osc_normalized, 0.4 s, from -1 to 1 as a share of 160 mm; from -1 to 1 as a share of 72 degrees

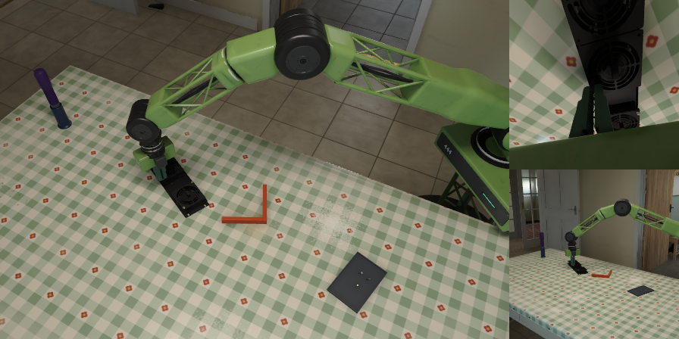R 1057 -264 24, -2 6 -100, -95 -32 0, 5. Base. Camera 1029 597 1084, -19 -60 -78, -95 30 0

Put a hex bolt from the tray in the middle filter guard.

[-0.028, 0.005, 0.000, 0.002, 0.001, -0.495, 1.00, 0.000, 0.000, 0.000]
